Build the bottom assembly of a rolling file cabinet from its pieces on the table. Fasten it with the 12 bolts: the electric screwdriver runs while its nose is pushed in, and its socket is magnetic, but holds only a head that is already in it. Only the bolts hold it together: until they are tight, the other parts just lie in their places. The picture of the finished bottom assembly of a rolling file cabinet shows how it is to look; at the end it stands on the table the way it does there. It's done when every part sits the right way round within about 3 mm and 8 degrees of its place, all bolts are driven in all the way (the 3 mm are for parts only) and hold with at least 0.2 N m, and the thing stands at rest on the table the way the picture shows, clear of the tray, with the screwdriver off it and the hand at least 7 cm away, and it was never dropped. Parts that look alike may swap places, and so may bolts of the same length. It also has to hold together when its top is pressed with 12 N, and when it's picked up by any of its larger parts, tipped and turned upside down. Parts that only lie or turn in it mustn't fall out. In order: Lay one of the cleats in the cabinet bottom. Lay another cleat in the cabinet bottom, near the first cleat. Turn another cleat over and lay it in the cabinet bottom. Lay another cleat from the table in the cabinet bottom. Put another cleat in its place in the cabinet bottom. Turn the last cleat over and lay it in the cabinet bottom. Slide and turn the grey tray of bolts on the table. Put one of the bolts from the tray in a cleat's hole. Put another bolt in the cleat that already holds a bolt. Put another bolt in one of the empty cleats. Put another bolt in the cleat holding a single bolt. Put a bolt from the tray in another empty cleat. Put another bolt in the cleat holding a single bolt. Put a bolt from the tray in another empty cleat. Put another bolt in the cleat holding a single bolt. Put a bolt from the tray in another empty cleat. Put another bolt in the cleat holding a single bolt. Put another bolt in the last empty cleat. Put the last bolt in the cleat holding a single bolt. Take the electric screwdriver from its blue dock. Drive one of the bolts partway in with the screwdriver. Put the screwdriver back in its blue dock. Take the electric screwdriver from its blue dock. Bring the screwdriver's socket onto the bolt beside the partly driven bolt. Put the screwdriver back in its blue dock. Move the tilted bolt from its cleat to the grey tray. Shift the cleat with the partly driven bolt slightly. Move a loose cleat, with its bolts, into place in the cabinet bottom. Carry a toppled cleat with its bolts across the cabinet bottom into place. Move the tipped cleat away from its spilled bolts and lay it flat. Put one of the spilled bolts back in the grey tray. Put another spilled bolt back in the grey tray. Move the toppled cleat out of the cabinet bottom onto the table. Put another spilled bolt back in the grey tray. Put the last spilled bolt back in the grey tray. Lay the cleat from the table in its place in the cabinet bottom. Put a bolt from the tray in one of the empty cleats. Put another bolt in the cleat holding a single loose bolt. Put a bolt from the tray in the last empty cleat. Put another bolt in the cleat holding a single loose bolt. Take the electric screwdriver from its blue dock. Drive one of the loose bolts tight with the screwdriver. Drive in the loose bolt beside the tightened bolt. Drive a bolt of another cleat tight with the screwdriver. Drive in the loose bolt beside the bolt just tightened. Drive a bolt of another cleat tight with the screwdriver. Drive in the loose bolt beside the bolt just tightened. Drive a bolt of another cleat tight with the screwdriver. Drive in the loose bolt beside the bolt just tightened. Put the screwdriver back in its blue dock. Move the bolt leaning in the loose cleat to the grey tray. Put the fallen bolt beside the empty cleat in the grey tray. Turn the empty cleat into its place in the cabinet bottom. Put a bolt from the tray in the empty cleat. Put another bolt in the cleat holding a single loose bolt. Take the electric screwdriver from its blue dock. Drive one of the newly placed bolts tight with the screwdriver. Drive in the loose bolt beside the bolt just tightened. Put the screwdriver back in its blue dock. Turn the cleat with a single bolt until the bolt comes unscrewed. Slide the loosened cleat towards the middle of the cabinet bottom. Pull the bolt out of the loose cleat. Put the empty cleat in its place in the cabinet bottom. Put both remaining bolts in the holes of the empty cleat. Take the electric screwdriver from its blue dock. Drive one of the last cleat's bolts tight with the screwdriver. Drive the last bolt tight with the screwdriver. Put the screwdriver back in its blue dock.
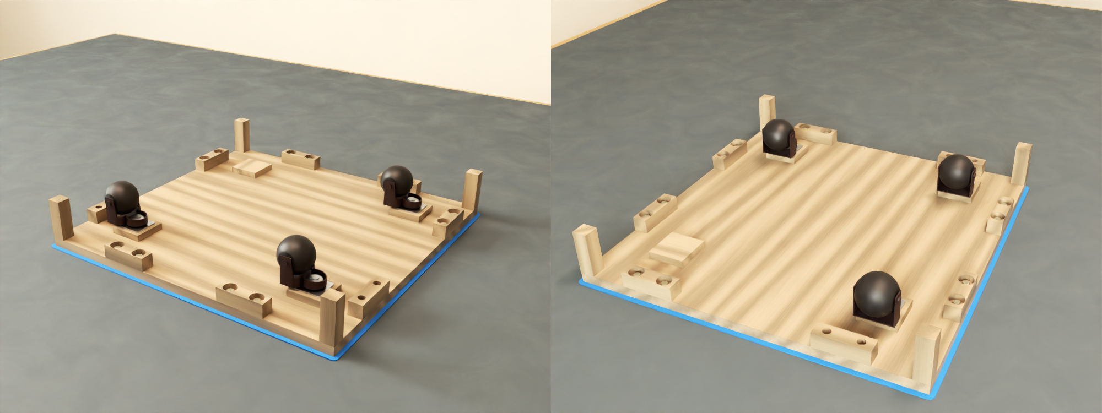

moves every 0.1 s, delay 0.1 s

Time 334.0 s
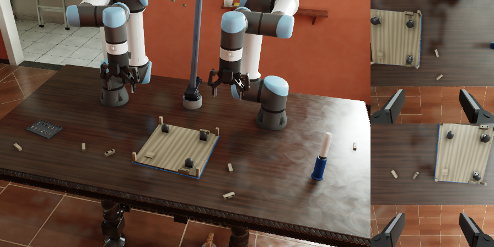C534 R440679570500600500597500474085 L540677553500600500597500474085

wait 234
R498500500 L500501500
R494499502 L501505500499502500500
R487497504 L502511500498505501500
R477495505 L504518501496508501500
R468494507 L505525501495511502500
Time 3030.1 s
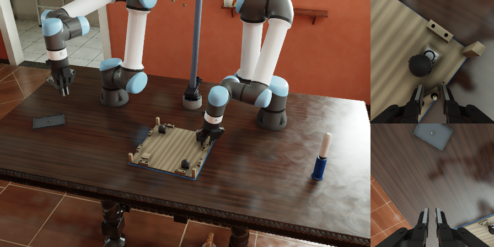C534 R373701607500600500570500571011 L526760594488597519595506529029

hold
hold
hold
hold
hold
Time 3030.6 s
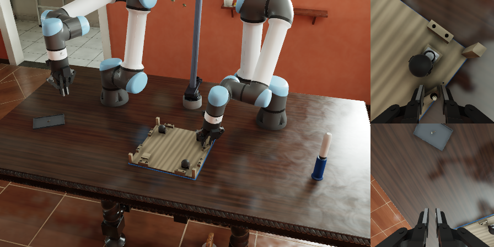C534 R373701607500600500570500571011 L526760594489597520595505530027

hold
hold
hold
hold
hold
hold
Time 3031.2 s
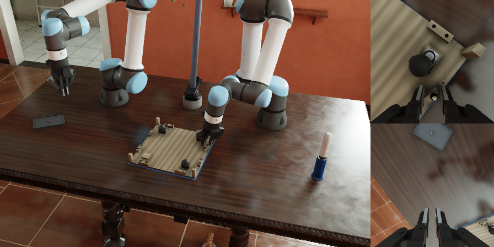C534 R373701607500600500570500571011 L526760594489597520595505530026

hold
hold
hold
hold
hold
hold
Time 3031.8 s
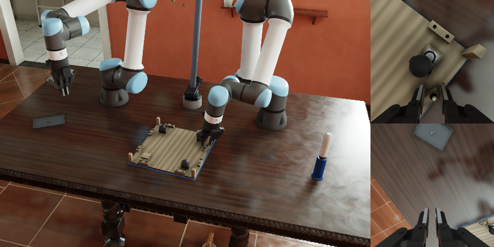C534 R373701607500600500570500571011 L526760594489597519595505530026

hold
hold
hold
hold
L502501495499499500490
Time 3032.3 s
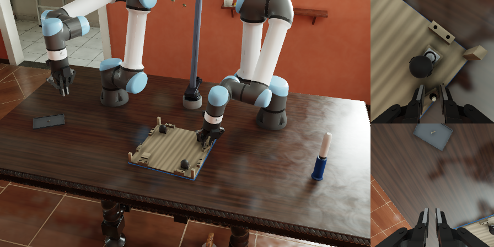C534 R373701607500600500570500571011 L526760594489598519595505530025

hold
L502501495498499499496
hold
hold
hold
hold
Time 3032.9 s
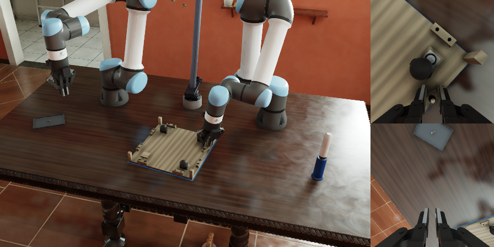C534 R373701607500600500570500571011 L526760594488598519595505531020

hold
hold
hold
hold
hold
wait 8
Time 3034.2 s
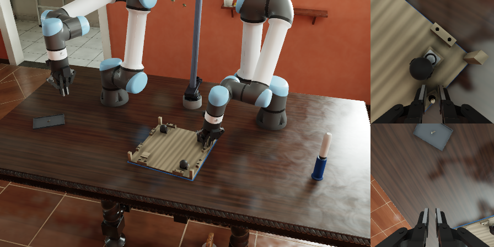C534 R373701607500600500570500571011 L526760594489598518595505531020

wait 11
L502501497499500500518
L501501498
L499501500
L498500503
L498500504
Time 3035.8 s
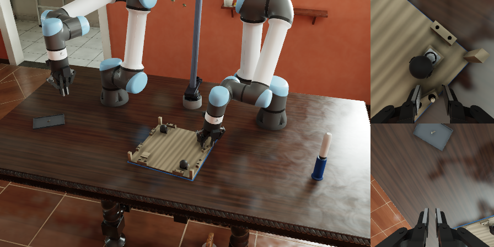C534 R373701607500600500570500571011 L526760593488598518595506531038

L499500504
hold
hold
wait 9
L500498499
L501495499
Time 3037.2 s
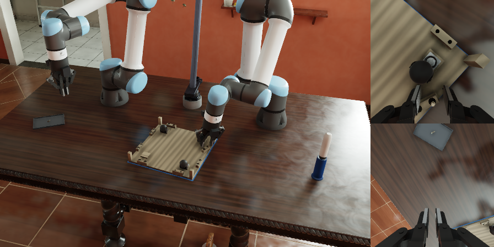C534 R373701607500600500570500571011 L526760595489598518595506531038

L501492499
L501491498
L501492498
L501494499
L501497500
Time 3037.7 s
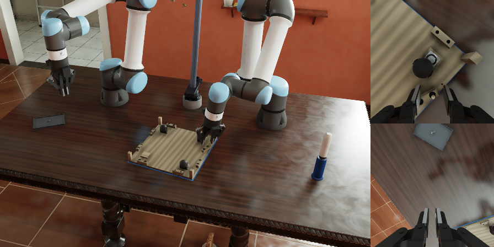C534 R373701607500600500570500571011 L526756594488598518595506531038

hold
hold
hold
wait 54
L500500500500500500485
L499500500500502499500
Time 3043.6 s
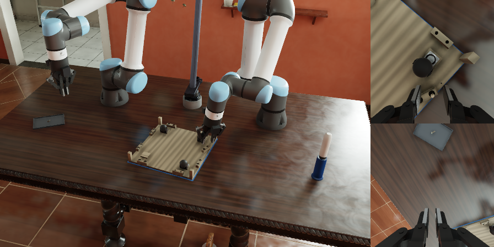C534 R373701607500600500570500571011 L527756594489598518595506531037

L499500499499505499500
L500500498498510499500
L499499497497514499500
L499500497497516498500
L500500497497517498500
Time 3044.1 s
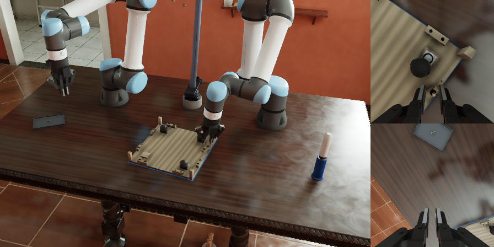C534 R373701607500600500570500571011 L526755593493599516599504514023

L500500498497517499500
L499500497496517499500
L498500497496517499500
L498500497497517499500
L499500497497516500500
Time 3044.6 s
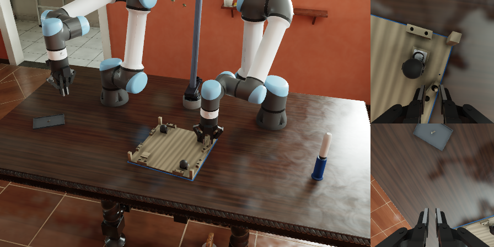C534 R373701607500600500570500571011 L526756591500599511598502482023

L499501497496517500500
L499501497496517500500
L499500496496517500500
L499500496496516501500
L498500497497516501500
